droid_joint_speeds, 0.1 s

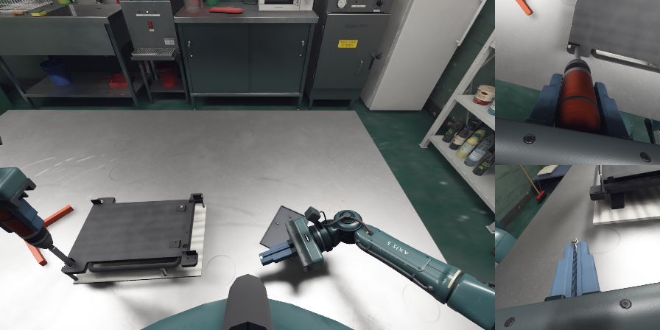R joints 27 35 -56 80 -55 65 -103, 361 -42 835, -25 93 -26, 97 26 1, 2. L joints 72 89 -74 119 -91 89 34, 347 407 1006, 0 0 -100, 7 -100 0, 34. Torso joints 449. Base. Head 0 44. Camera 112 1 1380, 72 0 -69, 0 -100 0

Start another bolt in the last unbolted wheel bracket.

[0.00, 0.00, 0.00, 0.00, 0.00, 0.00, 0.00, 0.96, 0.04, 0.01, 0.04, 0.01, 0.04, 0.07, 0.00, 0.78, 0.000, 0.000, 0.000, 0.00, 0.00, 0.00]
